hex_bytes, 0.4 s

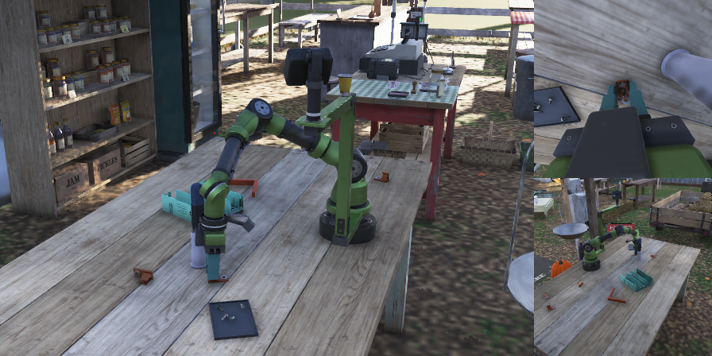R -134 745 1416, -5 100 -1, -19 0 98, 24. Camera 771, 0 33 94, 100 -1 0

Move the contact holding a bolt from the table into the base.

83180681A8047827FFBE1
